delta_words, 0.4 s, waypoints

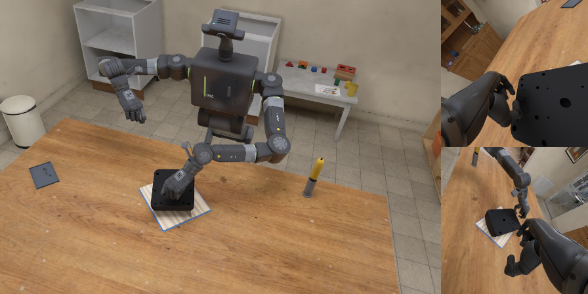R -291 832 1127, 0 100 0, 69 0 -72, 31, tips 16 16 107, 16 78 108, 6 44 74, -10 40 66, -22 39 60. L -116 1014 878, -7 100 -6, 82 9 57, 6, tips 18 -31 106, 18 -61 108, 7 -44 68, -10 -41 60, -22 -40 54. Base. Camera 1126, 5 65 76, 100 -7 0

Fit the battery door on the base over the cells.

R right 1 tipaway 0 open 1t500500500i500500500m500500500r500500500l500500500 L right 123 up 72 away 34 tipaway 1 cw 8 tipright 2 close 1t500500500i500500500m499501506r500501506l501501506
